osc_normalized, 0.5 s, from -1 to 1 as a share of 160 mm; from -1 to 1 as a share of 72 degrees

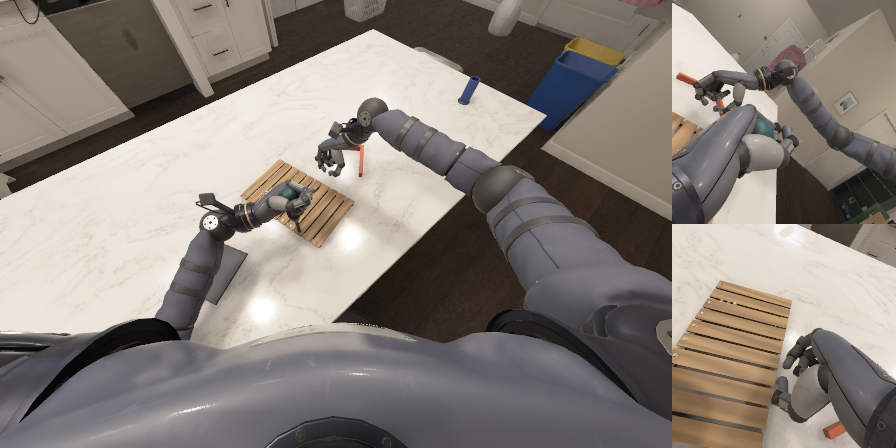R 564 13 66, -37 14 -92, 70 69 -18, 4, tips 18 33 107, 18 61 108, 7 44 74, -10 41 66, -21 39 60. L 376 34 187, -34 -94 2, -94 34 -9, 0, tips 36 -65 102, 20 -37 69, 5 -36 69, -9 -31 65, -21 -29 63. Base. Camera 113 -2 598, 47 -1 -88, -2 -100 0

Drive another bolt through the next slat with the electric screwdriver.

[0.000, 0.000, 0.000, 0.000, 0.000, 0.000, 0.92, 0.000, 0.000, 0.000, 0.000, 0.000, 0.000, 0.000, 0.000, 0.000, 0.000, 0.000, 0.000, 0.000, 0.000, 0.000, 0.085, 0.102, 0.047, -0.066, 0.057, 0.000, 1.00, -0.007, 0.004, 0.002, 0.000, 0.000, 0.000, 0.000, 0.000, 0.000, 0.000, 0.000, 0.000, 0.000, 0.000, 0.000, 0.000, 0.000, 0.000]
